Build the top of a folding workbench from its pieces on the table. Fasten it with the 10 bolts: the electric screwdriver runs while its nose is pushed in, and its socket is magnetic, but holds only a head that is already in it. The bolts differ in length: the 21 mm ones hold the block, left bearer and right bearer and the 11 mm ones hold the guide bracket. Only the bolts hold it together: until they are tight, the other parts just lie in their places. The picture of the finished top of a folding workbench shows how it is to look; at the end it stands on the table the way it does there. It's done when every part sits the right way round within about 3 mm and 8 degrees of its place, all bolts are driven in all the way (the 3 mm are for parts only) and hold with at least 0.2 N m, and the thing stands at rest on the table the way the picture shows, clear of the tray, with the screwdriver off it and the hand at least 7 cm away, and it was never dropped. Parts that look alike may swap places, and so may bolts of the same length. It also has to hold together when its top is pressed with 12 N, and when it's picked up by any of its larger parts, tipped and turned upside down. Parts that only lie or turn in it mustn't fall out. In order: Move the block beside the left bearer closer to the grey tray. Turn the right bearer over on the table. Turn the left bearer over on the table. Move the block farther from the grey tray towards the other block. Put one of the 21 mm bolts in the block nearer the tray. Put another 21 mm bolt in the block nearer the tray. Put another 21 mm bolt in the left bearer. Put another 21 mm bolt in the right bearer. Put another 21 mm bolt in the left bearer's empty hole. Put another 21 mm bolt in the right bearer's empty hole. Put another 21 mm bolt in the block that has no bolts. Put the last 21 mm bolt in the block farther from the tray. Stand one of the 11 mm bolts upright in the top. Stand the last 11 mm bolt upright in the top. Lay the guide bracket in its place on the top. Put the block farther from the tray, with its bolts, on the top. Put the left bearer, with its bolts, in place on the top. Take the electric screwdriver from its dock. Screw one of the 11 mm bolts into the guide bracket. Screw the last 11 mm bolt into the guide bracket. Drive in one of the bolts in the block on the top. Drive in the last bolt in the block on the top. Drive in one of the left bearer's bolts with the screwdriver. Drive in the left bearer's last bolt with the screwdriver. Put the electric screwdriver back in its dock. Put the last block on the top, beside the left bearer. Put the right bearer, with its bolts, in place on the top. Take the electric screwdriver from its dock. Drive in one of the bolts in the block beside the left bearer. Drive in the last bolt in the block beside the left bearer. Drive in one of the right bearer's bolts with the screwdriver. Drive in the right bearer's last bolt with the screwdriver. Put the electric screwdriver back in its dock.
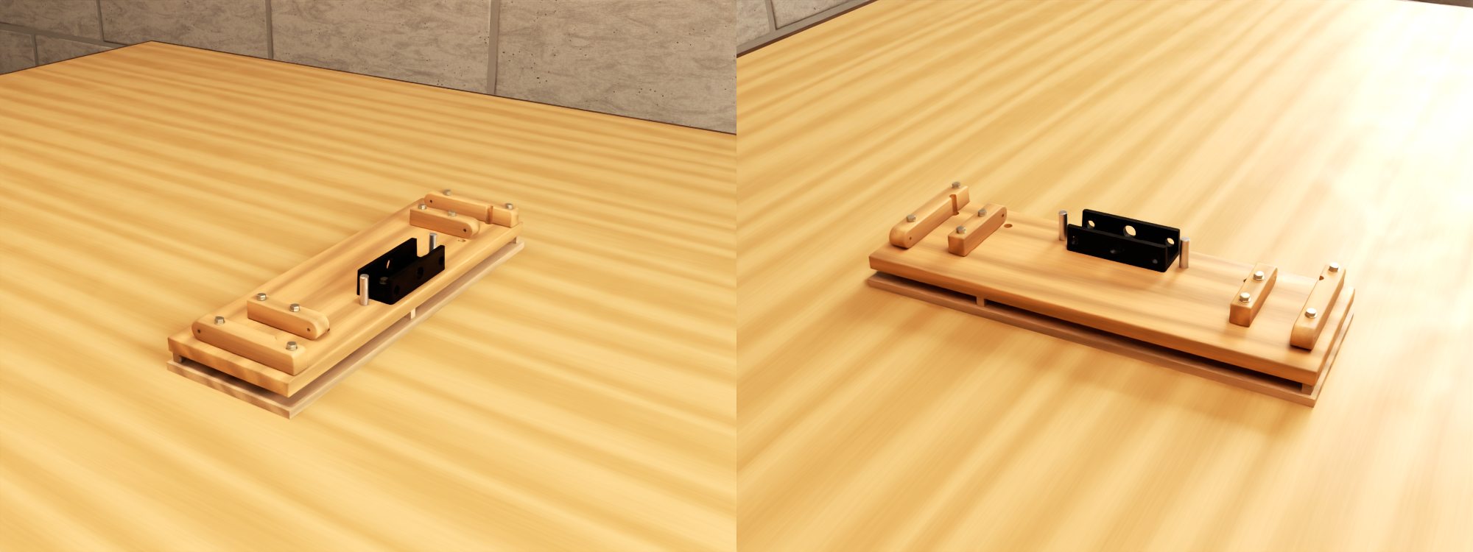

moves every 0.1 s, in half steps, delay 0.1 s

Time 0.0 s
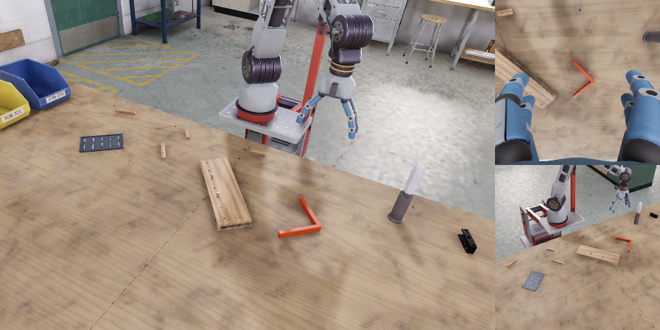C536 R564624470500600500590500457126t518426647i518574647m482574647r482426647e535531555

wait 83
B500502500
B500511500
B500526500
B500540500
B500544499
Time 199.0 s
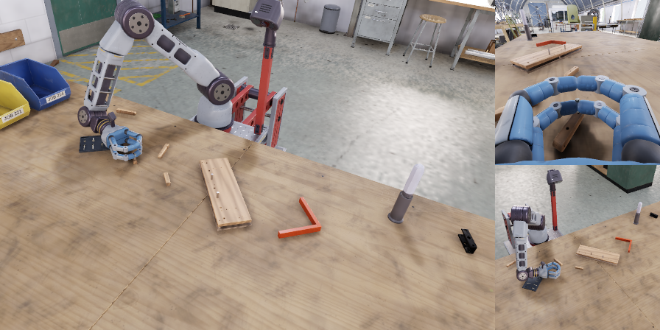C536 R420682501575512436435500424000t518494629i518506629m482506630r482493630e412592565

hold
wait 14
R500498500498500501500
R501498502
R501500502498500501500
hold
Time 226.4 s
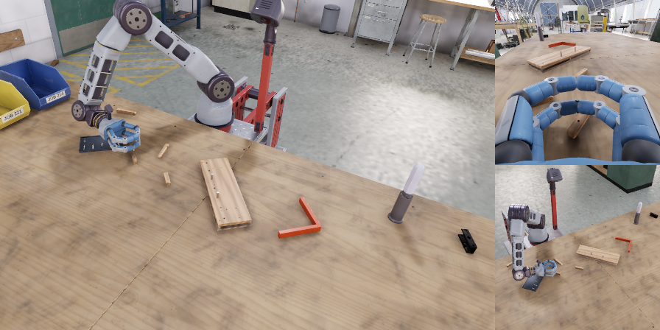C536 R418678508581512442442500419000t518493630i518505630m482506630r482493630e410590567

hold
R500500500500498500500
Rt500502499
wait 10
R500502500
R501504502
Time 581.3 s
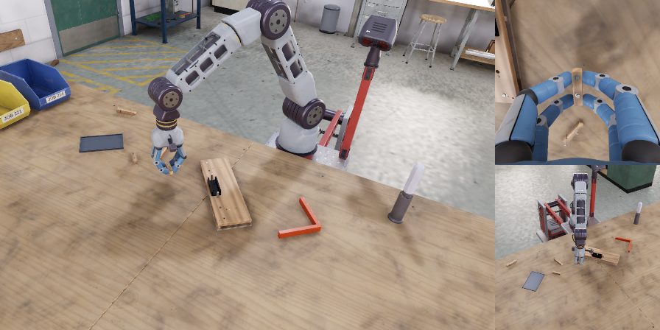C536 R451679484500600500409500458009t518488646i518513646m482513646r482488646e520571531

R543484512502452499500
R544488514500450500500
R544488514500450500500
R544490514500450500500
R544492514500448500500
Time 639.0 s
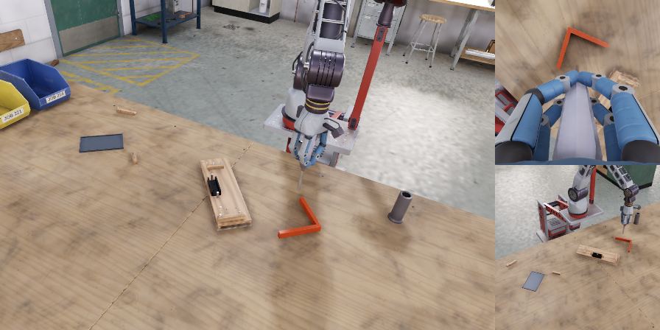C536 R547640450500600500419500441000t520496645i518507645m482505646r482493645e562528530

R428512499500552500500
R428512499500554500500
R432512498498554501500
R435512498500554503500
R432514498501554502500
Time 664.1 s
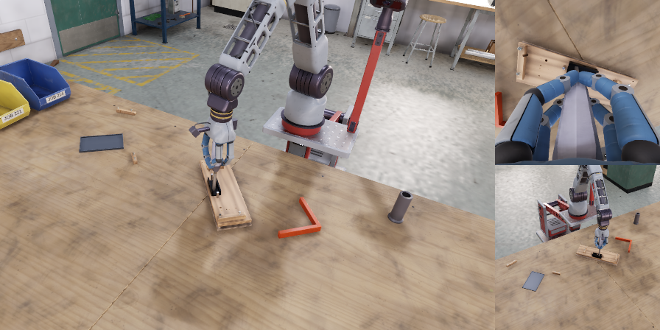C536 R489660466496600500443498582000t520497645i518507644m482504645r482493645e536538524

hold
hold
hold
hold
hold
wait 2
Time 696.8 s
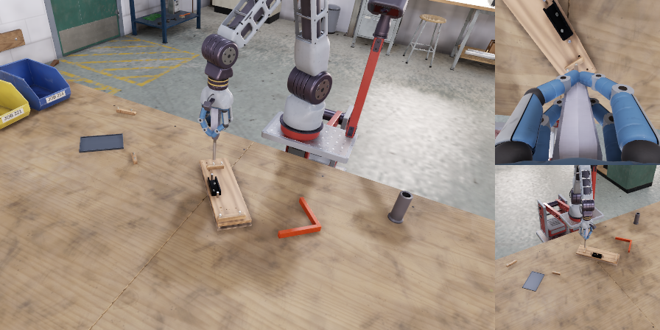C536 R485651495498600501404498526000t521497644i518507645m482503645r482493645e545534545

R499510498
hold
hold
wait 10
R498502501
R498506501
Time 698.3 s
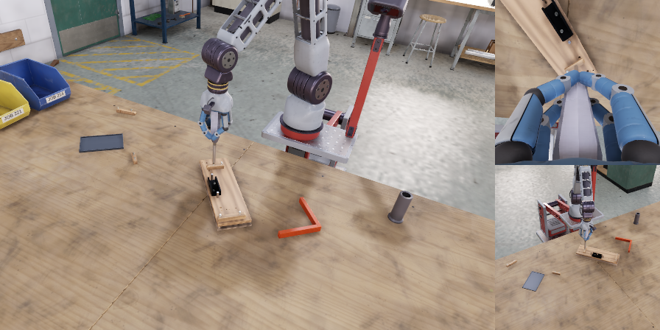C536 R485653495498600501404498526000t521497644i518507645m482503645r482493645e544534544

R498510501e499514498
R500510500
R500498500e499496498
hold
hold
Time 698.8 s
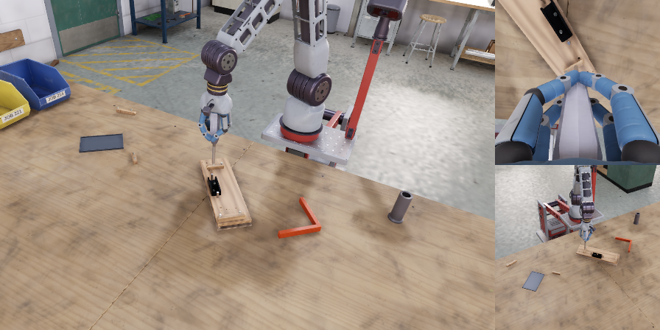C536 R485654495498600501404498526000t521497644i518507645m482503645r482493645e544535544

hold
R501498502
hold
hold
hold
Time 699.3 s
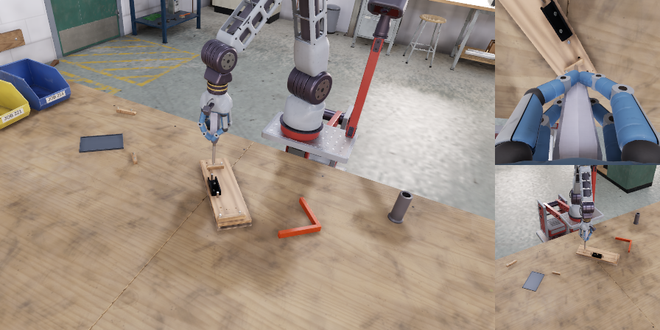C536 R485654495498600501404498526000t521498644i518507645m482503645r482493645e543535544

hold
hold
hold
R500498500500508500500
R499498498500522500500
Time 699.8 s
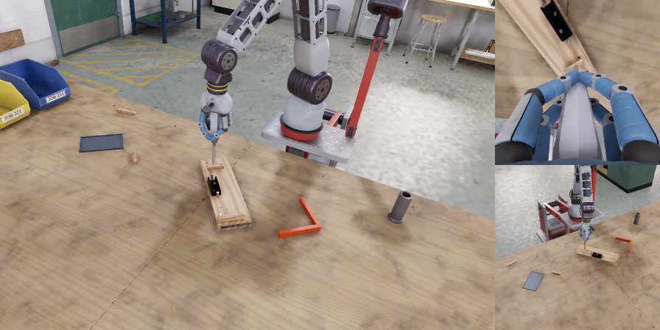C536 R485654495498600501404498527000t521498644i518507645m482503645r482493645e543535544

R497500500500534500500
R498500501500540500500
R500500503500540500500
R502500503500540500500
R502500503500540500500
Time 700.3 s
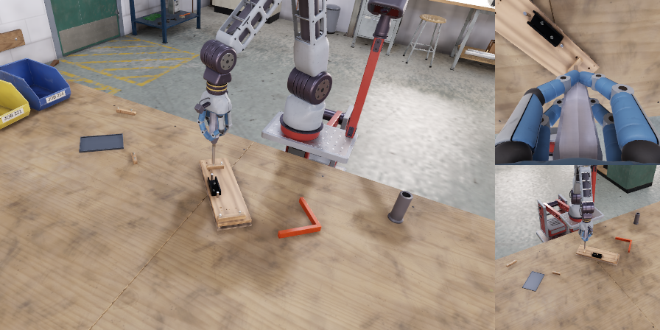C536 R485654495499600502417498556000t521498644i518507645m482503645r482493645e543535543

R503500500500538500500
R503498500500538500500
R504498499500540500500
R503498498500540500500
R502500496500540500500
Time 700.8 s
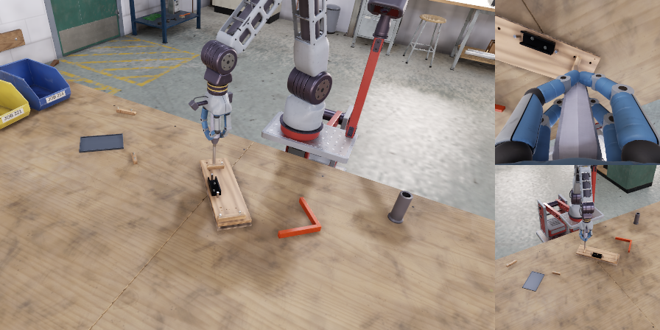C536 R486655495499600502445498584000t521498644i518507645m482503645r482493645e543535543

R500500497500540500500
R500502497500538500500
R498502497500538500500
R498500497499540498500
R496500498499540498500
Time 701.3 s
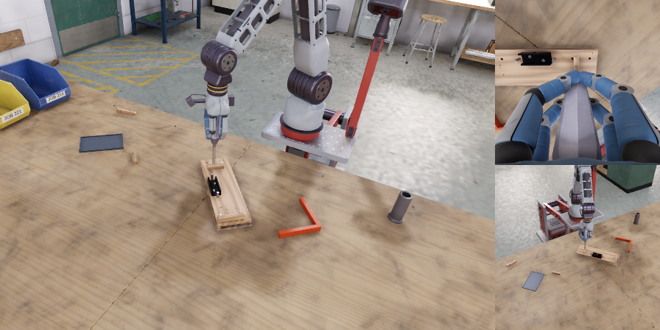C536 R486655495500600503475497597000t521498644i518507645m482503645r482493645e542535543

R496500501500540500500
R498500501498538501500
R500500503498538501500
R500500503498540501500
R500498503498540501500
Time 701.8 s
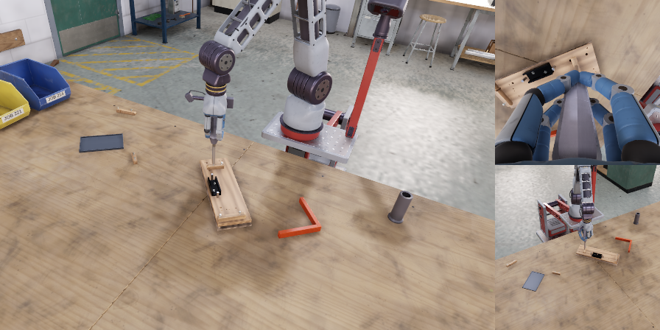C536 R485655495501600503511497599000t521498644i518507645m482503645r482493645e542535543

R501500502498540501500
R502500499500538500500
R503500498500532500500
hold
hold
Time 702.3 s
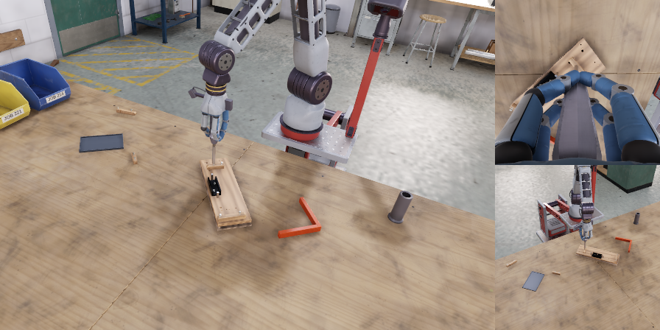C536 R486655495501600502543498590000t521498644i518507645m482503645r482493645e542535543

R499500498500500500500
hold
R500500500
hold
hold
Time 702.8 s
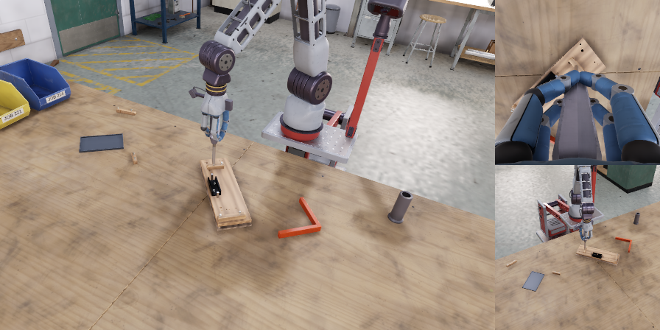C536 R486655495501600502543498590000t521498644i518507645m482503645r482493645e542535543

hold
hold
R500502500
R500504500
R500506500
hold
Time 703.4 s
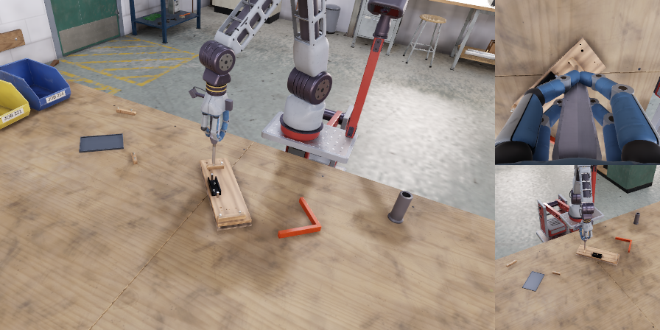C536 R486655495501600502543498590000t521498644i518507645m482503645r482493645e542535543

R500506500
hold
R500506500
hold
R502506499
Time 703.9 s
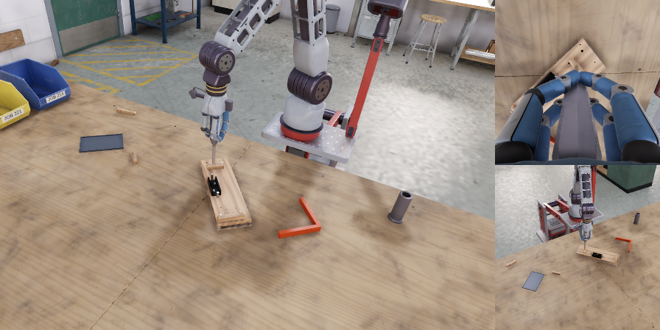C536 R486655495501600502543498590000t521498644i518507645m482503645r482493645e542535543

hold
R500508500
hold
hold
hold
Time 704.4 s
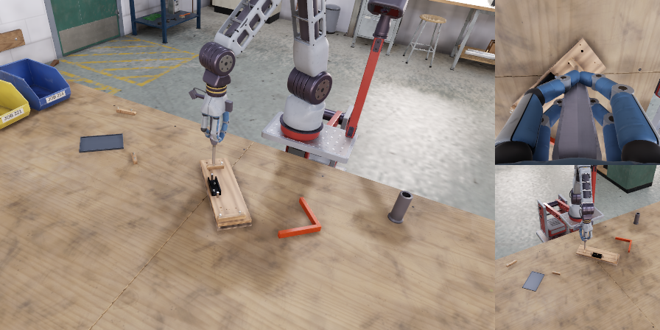C536 R486656495501600502542498590000t521498644i518507645m482503645r482493645e541535542

hold
hold
R500506500
hold
R500508500
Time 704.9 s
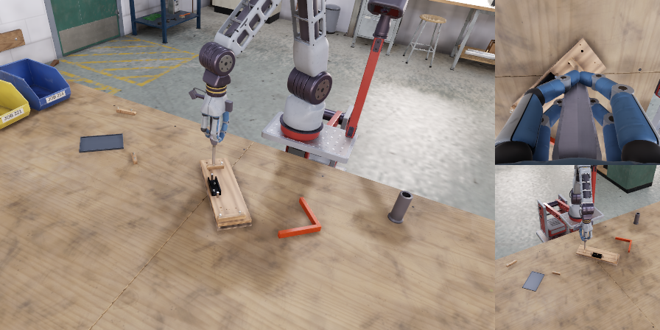C536 R486656495501600502542498590000t521498644i518507645m482503645r482493645e541535542

hold
hold
hold
hold
hold
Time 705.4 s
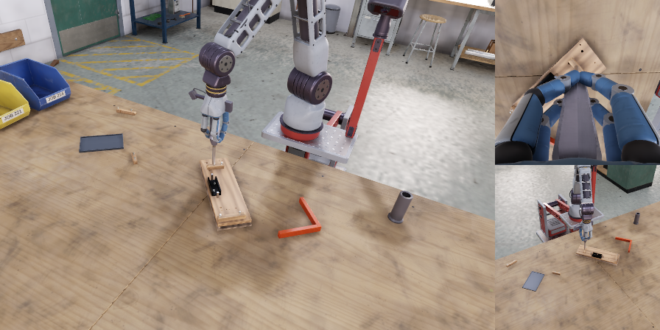C536 R486656495501600502542498591000t521498644i518507645m482503645r482493645e541535542

R502506499
hold
hold
R500506500
hold
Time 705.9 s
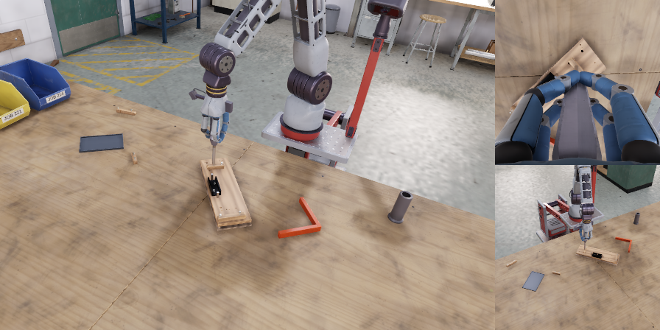C536 R486656495501600502543498590000t521498644i518507645m482503645r482493645e541535542

R500508500
hold
hold
hold
hold
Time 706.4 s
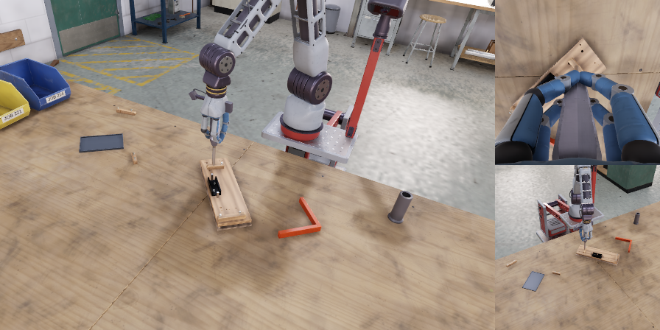C536 R486657495501600502542498590000t521498644i518507645m482503645r482493645e541536542

hold
hold
hold
R500506500
hold
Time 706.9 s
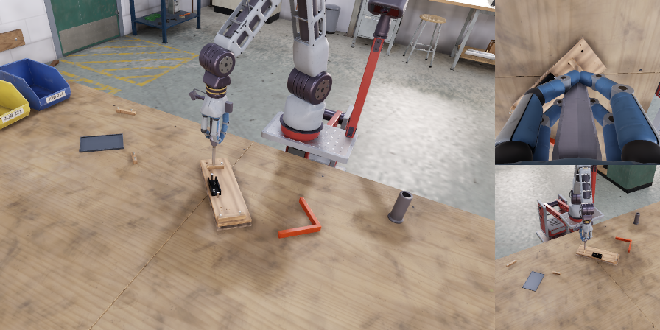C536 R486657495501600502542498590000t521498644i518507645m482503645r482493645e541536542

R500508500
hold
hold
hold
hold
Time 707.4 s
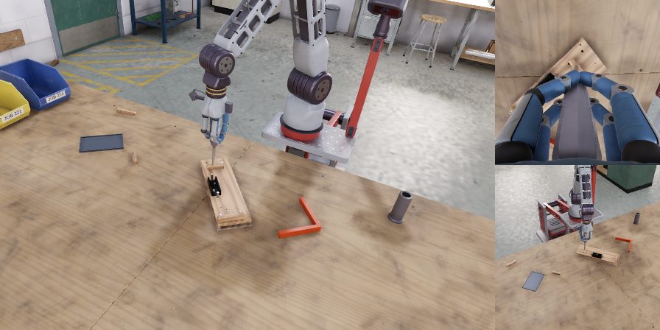C536 R486657495501600502542498591000t521498644i518507645m482503645r482493645e541536542

hold
hold
hold
R502506499
hold
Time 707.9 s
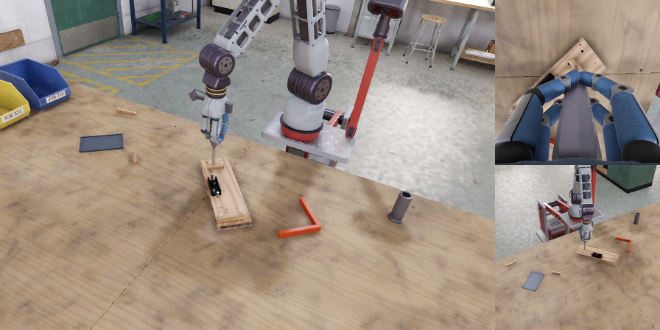C536 R486657495501600502542498591000t521498644i518507645m482503645r482493645e541536542

R500506500
hold
hold
hold
hold
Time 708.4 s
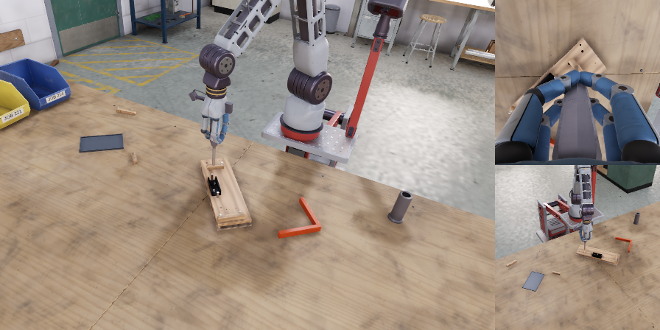C536 R486657495501600502542498591000t521498644i518507645m482503645r482494644e541536542

hold
hold
hold
hold
hold
